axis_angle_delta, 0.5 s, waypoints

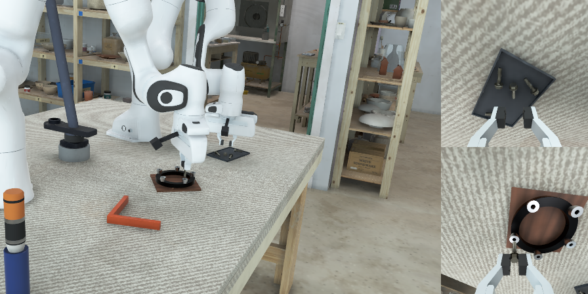R 432 -49 81, 0 0 -100, -70 71 0, 10. L 419 333 52, 0 0 -100, -97 -23 0, 22. Camera 952 -1217 528, -32 90 -29, 93 36 9

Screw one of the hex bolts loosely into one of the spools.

right position: 0.2 0.0 -0.8; rotation: 0.53 -0.83 0.17 0.1; gripper: 0.5
left position: 0.0 0.0 0.0
